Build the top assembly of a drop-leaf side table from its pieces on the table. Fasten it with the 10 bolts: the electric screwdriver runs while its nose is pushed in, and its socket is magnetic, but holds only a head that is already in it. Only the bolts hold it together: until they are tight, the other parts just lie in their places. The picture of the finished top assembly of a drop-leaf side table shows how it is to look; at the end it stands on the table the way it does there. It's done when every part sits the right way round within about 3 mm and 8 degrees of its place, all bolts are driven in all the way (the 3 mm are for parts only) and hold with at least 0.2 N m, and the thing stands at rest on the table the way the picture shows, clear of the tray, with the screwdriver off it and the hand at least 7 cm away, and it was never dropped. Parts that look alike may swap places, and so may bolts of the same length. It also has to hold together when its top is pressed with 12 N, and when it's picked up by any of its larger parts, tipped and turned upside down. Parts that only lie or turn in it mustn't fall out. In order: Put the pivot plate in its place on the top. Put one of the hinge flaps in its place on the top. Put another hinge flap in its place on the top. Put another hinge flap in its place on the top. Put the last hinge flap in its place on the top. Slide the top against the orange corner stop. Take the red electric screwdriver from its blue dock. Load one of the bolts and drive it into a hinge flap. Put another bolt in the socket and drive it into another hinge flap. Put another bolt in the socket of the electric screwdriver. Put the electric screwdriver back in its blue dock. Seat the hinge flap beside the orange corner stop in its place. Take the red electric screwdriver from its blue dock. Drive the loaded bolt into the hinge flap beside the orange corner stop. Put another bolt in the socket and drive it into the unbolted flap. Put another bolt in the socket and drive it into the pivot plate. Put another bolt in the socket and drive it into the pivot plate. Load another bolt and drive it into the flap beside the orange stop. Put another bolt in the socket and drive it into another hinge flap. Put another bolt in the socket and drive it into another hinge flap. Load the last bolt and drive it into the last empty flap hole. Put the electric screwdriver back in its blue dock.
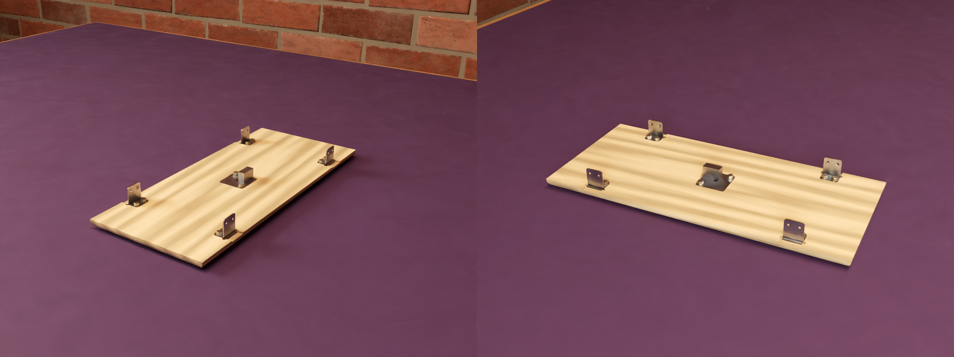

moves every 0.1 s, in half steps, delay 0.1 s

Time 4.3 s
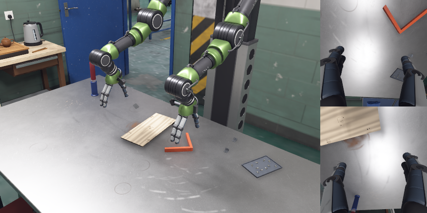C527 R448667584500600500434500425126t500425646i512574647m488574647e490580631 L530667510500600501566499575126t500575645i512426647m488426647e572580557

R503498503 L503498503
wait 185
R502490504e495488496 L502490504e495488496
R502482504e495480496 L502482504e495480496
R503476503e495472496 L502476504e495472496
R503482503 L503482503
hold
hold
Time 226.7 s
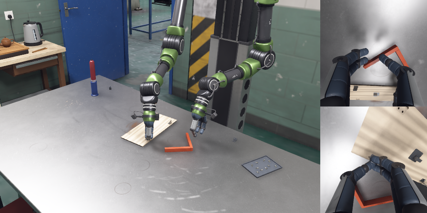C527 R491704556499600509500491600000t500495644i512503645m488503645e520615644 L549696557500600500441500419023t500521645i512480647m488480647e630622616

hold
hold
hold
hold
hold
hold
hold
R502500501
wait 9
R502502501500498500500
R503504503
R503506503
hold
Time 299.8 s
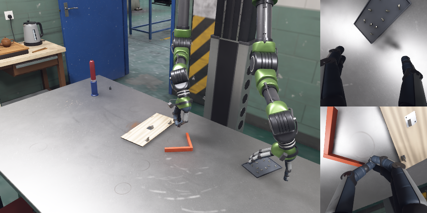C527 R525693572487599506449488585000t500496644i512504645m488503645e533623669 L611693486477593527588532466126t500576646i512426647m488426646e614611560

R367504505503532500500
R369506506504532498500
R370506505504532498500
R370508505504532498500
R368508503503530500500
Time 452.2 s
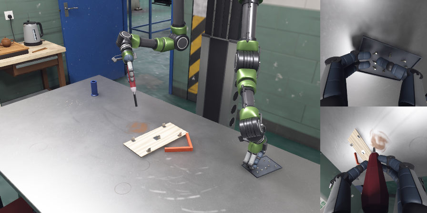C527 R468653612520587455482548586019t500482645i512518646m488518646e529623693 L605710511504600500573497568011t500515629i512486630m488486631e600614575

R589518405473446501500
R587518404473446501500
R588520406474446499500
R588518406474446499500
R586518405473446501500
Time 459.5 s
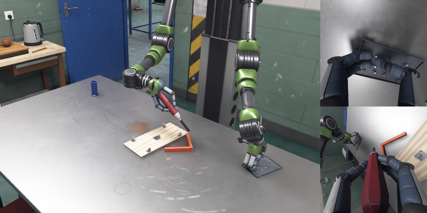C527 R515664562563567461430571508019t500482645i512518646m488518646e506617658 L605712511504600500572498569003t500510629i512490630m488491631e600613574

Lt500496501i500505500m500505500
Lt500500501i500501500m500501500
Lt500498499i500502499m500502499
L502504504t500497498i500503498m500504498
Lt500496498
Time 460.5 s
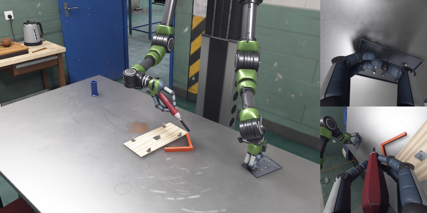C527 R515664561563567461430571508019t500482645i512518646m488518646e506617658 L605711512504600500572497569000t500504627i512495630m488496630e600614575

L500468503t500497499i500503499m500503498
L500472503t500498500i500502500m500503499
Lt500499500i500501500m500502499
hold
L500496503i500501499m500503499
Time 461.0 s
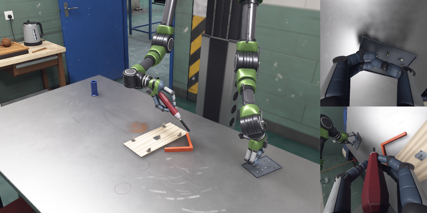C527 R515664562563567461430571508019t500482645i512518646m488518646e506617659 L605707512504600500572498569000t500504628i512496630m488496630e600615578

hold
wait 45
L497498503500498500500
R501496498502496501500 L484496510500488506500
R504494493503492505500 L466494521498474514500
R506490487503488508500 L447492534499456523500
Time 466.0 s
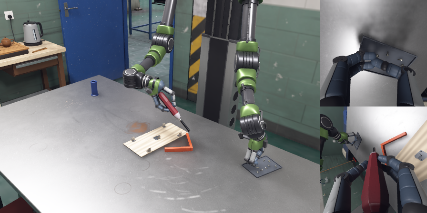C527 R515664561563567462430571508019t500482645i512518646m488518646e506617658 L605707512503600500571498570000t500504628i512496630m488496631e600615578

R509490484504486511500 L434492544500444531500
R510488482504486511500 L422492552503434537500
R510488482505484512500 L414492555506428539500
R510486479505482512500 L409492557511426543500
R511486478507480514500 L408492556513426543500
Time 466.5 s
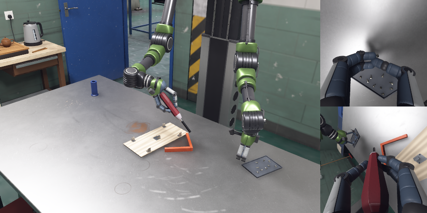C527 R517663558562572469425566503019t500482645i512518646m488518646e505614652 L591706520484599498540508591000t500504628i512496630m488496631e602618586

R511486475505480515500 L409490554518428544500
R514486478507480516500 L409488554522428545500
R513488479505482515500 L408490556526430546500
R511490483505486512500 L406492554529430549500t500498499
R510492485504488511500 L405492556532432549500i500502499m500504498
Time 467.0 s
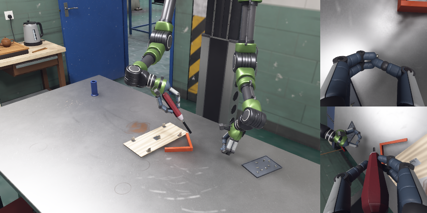C527 R519661553557580481418558495019t500482645i512518646m488518646e504608642 L573704530459591495489501599000t500504628i512496630m488496631e603621596

R509494489503488508500 L407492557536434547500t500497499
R509494489503490508500 L407490557539440547500t500498499i500501499m500503498
R506494492502490507500 L411488555540444545500
R505496494 L420486548536452541500t500500501i500499500m500501499
R505496497500496503500 L434484538530460533500i500500499
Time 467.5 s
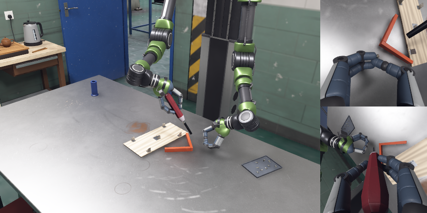C527 R521661550553584488415553490019t500482645i512518646m488518646e504604635 L554702540436576492453469583000t500503628i512497630m488496631e604623606

R504498498 L450482528522474524500t500498499i500501499m500503498
R504500501502498501500 L465482520514484514500i500502499m500504498
L480486512
hold
L496496505
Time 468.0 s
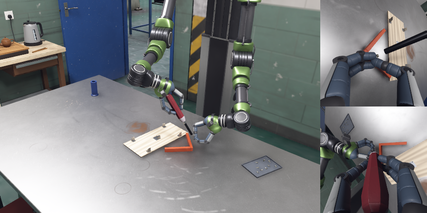C527 R522661549552584489415551489019t500482645i512518646m488518646e504603633 L544699545426567490445450567000t500503628i512497630m488496631e604623611

R500496503 L499498504499500502500
Lt500500501i500500499m500501499
hold
Lt500498499i500501499m500503498
Li500502499
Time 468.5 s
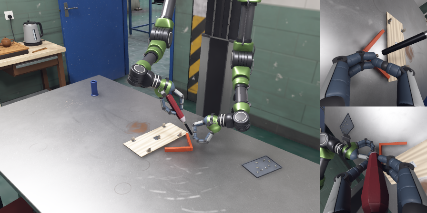C527 R522661549552585490415551489019t500482645i512518646m488518646e504603633 L543699546426566489446449567000t500504629i512496630m488496631e604623611

hold
hold
Lt500501500i500501500m500501499
hold
hold
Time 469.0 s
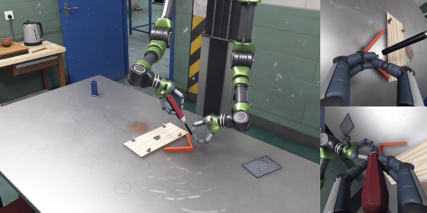C527 R522661549552585490415551489019t500482645i512518646m488518646e504603633 L543699546426566489446449567000t500504628i512497630m488496631e604623611

Lt500499500
Lm500502499
Lt500498499i500501499
Lt500496498i500502498m500505498
Lt500498499i500501499m500504499
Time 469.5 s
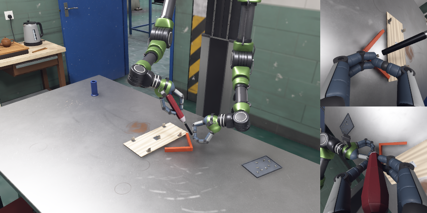C527 R522661549552585490415551489019t500482645i512518646m488518646e504603633 L543699546426566489446449567000t500504628i512497630m488496630e604623611

Lt500500501i500499500m500501499
hold
hold
Lt500497498i500502498m500504498
Lt500500499i500501499m500501499
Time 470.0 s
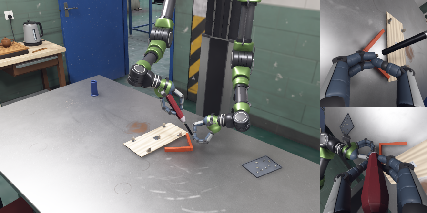C527 R522661549552585490415551489019t500482645i512518646m488518646e504603633 L543699546426566489446449567000t500504629i512496631m488496631e604623611

Lt500497498i500503498m500504498
Lt500498499i500502499
hold
Lt500501501i500501500m500501500
hold
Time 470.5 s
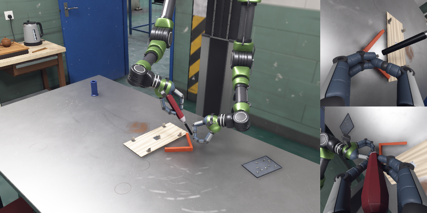C527 R522661549552585490415551489019t500482645i512518646m488518646e504603633 L543699546426566489446449567000t500503628i512496630m488497630e604623611

hold
Lt500497499i500502499m500504498
hold
hold
Lt500502501i500499500m500499500
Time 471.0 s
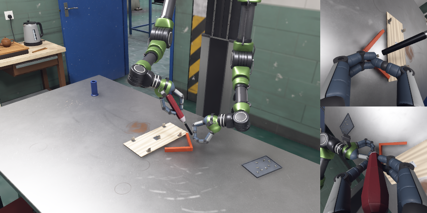C527 R522661549552585490415551489019t500482645i512518646m488518646e504603633 L543699546426566489446449567000t500503629i512497631m488497631e604623611

hold
hold
L499494502t500500499i500501500m500501499
Ri500484493 L496490502t500499499i500502499m500502499
L496486502t500498499
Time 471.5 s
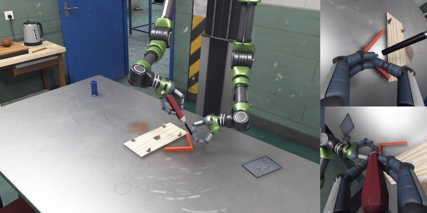C527 R522661549552585490415551489019t500482645i512518646m488518646e504603633 L543698545426566489446449567000t500504629i512496631m488496631e604623611

L496484502m500502499
L497486500t500495497i500504497m500506497
L499490502t500500501i500500499m500501499
hold
Lt500501501
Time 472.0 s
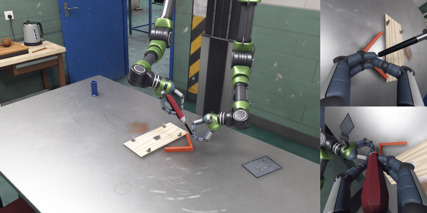C527 R522661549552585490415551489019t500482645i512518646m488518646e504603633 L542696545426566489446449567000t500503628i512497630m488496631e604623613

Lt500496498i500503498m500505498
Lt500497498
Lm500504498
Lt500502501i500499500m500499500
hold
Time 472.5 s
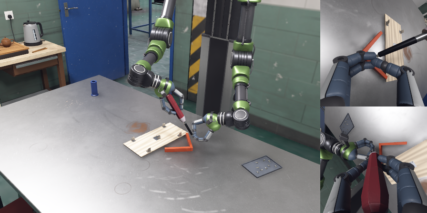C527 R522661549552585490415551489019t500482645i512518646m488518646e504603633 L542696545426566489446449567000t500503628i512497630m488497631e604623613

Li500500499m500500499
Lt500499500m500501499
Lt500499499i500502499
Lt500496498i500504499m500505498
Li500503499
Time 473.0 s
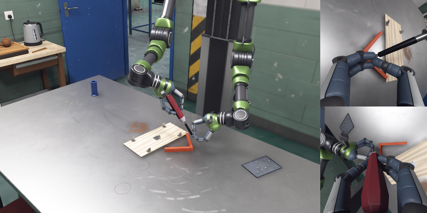C527 R522661549552585490415551489019t500482645i512518646m488518646e504603633 L542696545426566489446449567000t500504629i512496630m488496631e604623613

Lt500497499
Rm500484494 Lt500502501i500499500m500499500
hold
hold
Lt500499500i500501499m500501499
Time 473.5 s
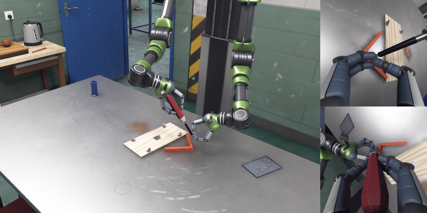C527 R522661549552585490415551489019t500482645i512518646m488518646e504603633 L542696545426566489446449567000t500504629i512496631m488496631e604623613

Lt500498499i500502499m500502499
hold
Lt500496498i500503498m500505498
Lt500497499
Ri500484494 Lm500504498
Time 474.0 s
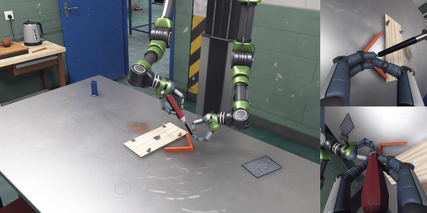C527 R522661549552585490415551489019t500482645i512518646m488518646e504603633 L542696545426566489446449567000t500503628i512497631m488497631e604623613

Lt500502501i500499500m500499500
hold
hold
Lt500500499i500501499m500501499
Lt500499499i500502499m500502498
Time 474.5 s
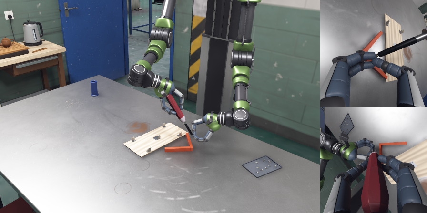C527 R522661549552585490415551489019t500482645i512518646m488518646e504603633 L542696545426566489446449567000t500504629i512495631m488496631e604623613

R502496501 Lt500498499
R503496503 Lt500498499i500503499m500503498
R504498501 Lt500496498i500504498m500505498
Lt500497499i500502499m500504499
R503498503 Lt500500501i500500499m500501500
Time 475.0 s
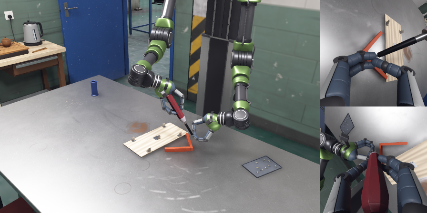C527 R523661549552585490415551489019t500482645i512518646m488518646e504603633 L542696545426566489446449567000t500503628i512497630m488497630e604623613

Lt500501501m500499500
R500496506 Li500499500
R499498504 Lt500496498i500504498m500505497
Lt500497499i500503499m500505498
R497498503 Li500503498
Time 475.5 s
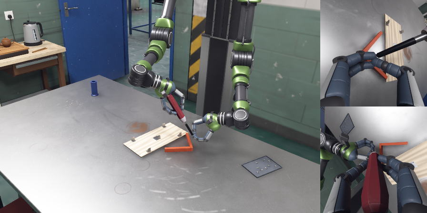C527 R523662549552585490415551489019t500482645i512518646m488518646e504603633 L542696545426566489446449567000t500503628i512496631m488496631e604623613

R499498502 Lt500498499
R500496500
R502496501503504500500 Lt500502501i500499500m500499500
R503494503507512498500
R502496504513520498500 Lt500497498i500503498m500505498
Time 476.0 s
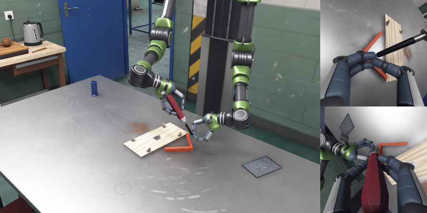C527 R523662549552585490415552490019t500482645i512518646m488518646e504602633 L542696545426566489446449567000t500504629i512496631m488496631e604623613

R500498506515526497500 Lm500505497
R499498504515528497500
R499498504515528497500 Lt500502501i500499500m500499500
R499498502515528497500
R499498502515528497500 Li500500499
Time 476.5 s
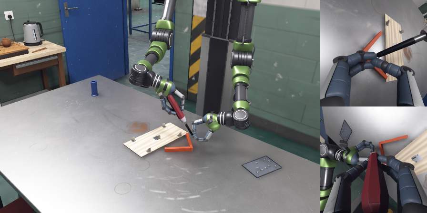C527 R523662549552585490416553510019t500482645i512518646m488518646e505606637 L542696545426566489446449567000t500504629i512496631m488496631e604623613

R500498500517526496500 Lt500499500i500502499m500501499
R502498501517526496500 Lt500499499m500502498
R502496501517526496500
R503496503515528497500 Lt500496498i500503498m500505498
R502496504515528497500 Lt500497499
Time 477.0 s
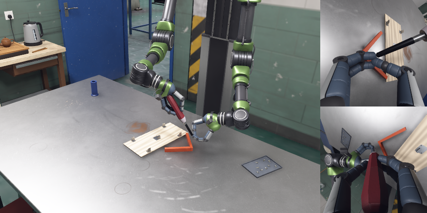C527 R523662549552585490421552532019t500482645i512518646m488518646e506608640 L542696545426566489446449567000t500504628i512496631m488496631e604623613

R500498506515528497500
R499498504514528496500
R499500504517528496500 L499500502
R499500502517528496500
R500500500517526496500
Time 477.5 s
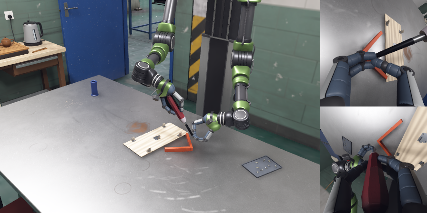C527 R523662549552585489430549552019t500482645i512518646m488518646e508611645 L542696545426566489446449567000t500503628i512496631m488497631e604623613

R500498500515526497500 L500498503
R502496501515526497500
R503496503515528497500
R502496504517528496500
R502498504513522498500
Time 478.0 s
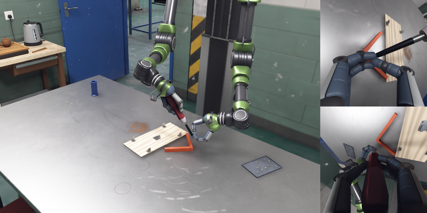C527 R523662548552585490442544569019t500482645i512518646m488518646e509613648 L542696545426566489446449567000t500503628i512496631m488497631e604623613

R500498503
hold
R500498503501502498500
hold
hold
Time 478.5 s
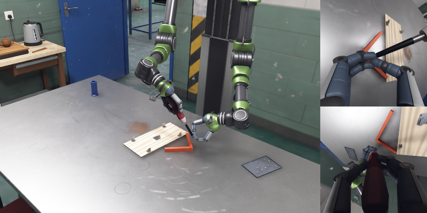C527 R523662548552585489448541575019t500482645i512518646m488518646e510614650 L542696545426566489446449567000t500503628i512496631m488497631e604623613

hold
hold
Rt500518492
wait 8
L500500503
L503504503
L504506501
L507510501
L509512502
L509512502
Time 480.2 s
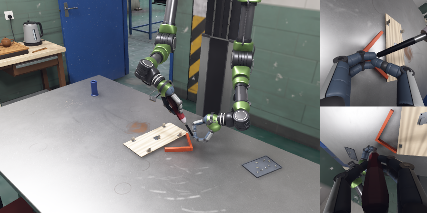C527 R523662548552585490449541575019t500482645i512518646m488518646e510614650 L543697545425566489446449567000t500503628i512497631m488497631e604623612

Lt500502501i500498501m500499499
L503502503
hold
Lt500499500i500501500m500501499
Lt500498499m500502499
Lt500499499
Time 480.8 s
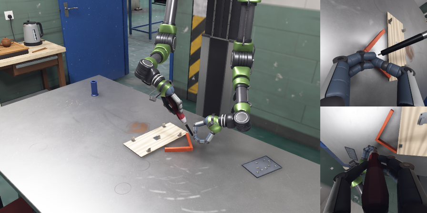C527 R523662548552585490449541575019t500482645i512518646m488518646e510614650 L544699545426566489446449567000t500503629i512497630m488496631e604623611

Li500500499m500501499
Li500499500
Li500500499m500501499
Li500501500m500502499
Lt500499500
hold
hold
Lt500499500m500501499
Lt500501500i500499500
Lt500501500i500499500
Lt500500499i500500499
Lt500498499i500501499m500502499
Li500502499
Lt500498499
Li500501500
Lt500499500
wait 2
Lt500499500m500501499
Lt500500499i500500501
R497494503 L506500500501496498500t500501500i500499500m500500499
R492490503500500503500 L514504496504490498500t500506501i500494501m500496500
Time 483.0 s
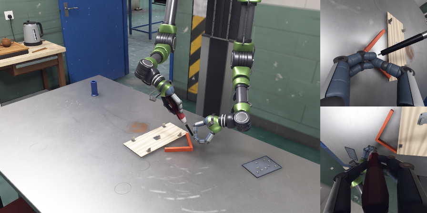C527 R523662548552585490449541575019t500482645i512518646m488518646e510614650 L544699545426566489446449567000t500504628i512497630m488496631e604623611

R479486500502502507500 L532506488511478496500t500510501i500490500m500491500
R464484496502502513500 L551508480518464494500t500510501i500490500m500491500
R447486489505504522500 L573508470526448491500i500493500
R429490479508506533500 L589506460533434489500
R413494470511508543500 L603504454539422486500
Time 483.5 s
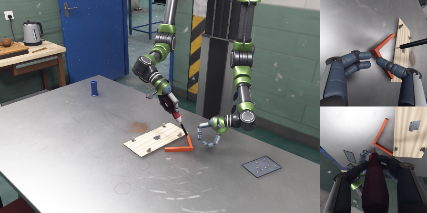C527 R517661547545589491447535577019t500482645i512518646m488518646e509613649 L553701541431570482431445548010t500514630i512487630m488487630e605623614

R401498463512510550500 L610504452541416485500
R401502463511510552500 L610504452541414485500
R406506465512508550500 L610504452541412485500
R421510472511506543500 L610504452543412484500
R439516479507504535500 L611502447543412484500
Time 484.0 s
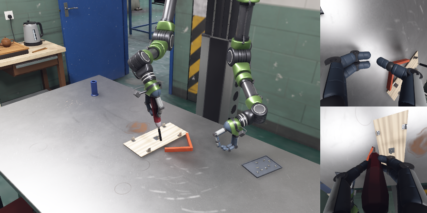C527 R498662540514599497444510582019t500482645i512518646m488518646e506608640 L575702531453583471416448487011t500515630i512486630m488486630e603623623

R459520486505504522500 L610502444541412483500
R478522495 L609504443541412483500
R492516501500502506500 L608504445540414484500
R497510503 L608506445540416484500
L604506446537418484500
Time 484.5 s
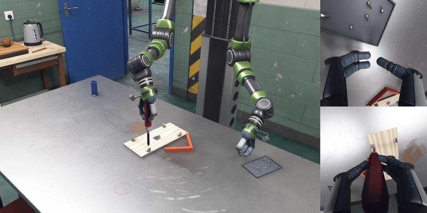C527 R491666537501600500445501583019t500482645i512518646m488518646e505604635 L597704520478595478437469429011t500515630i512486630m488486630e603623623

L598506447536422483500
L586506455530432486500
L569510462524446487500
L550514475518462491500
L531516485511476493500
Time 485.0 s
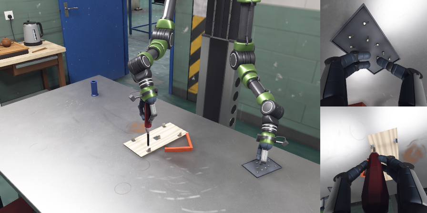C527 R491667537501600500445501583019t500482645i512518646m488518646e506605635 L615707512494600494476493403011t500515630i512486630m488486630e605623612

L517512496
L507506501503494497500
hold
hold
hold
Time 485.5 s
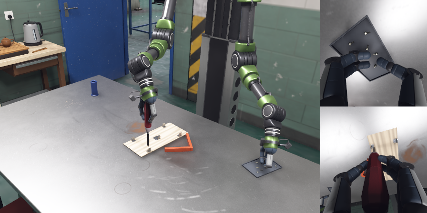C527 R491667537501600499445501583019t500482645i512518646m488518646e506605635 L618709511496600498483497401011t500515630i512486630m488486630e606623608

hold
hold
hold
hold
hold
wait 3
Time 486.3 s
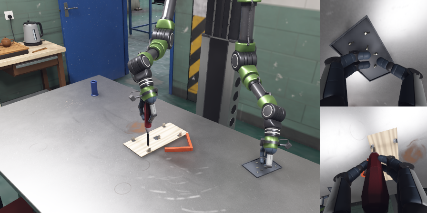C527 R491667537501600500445501583019t500482645i512518646m488518646e506605635 L618709510496600498483497401011t500515630i512486630m488486630e606623608

hold
hold
hold
hold
hold
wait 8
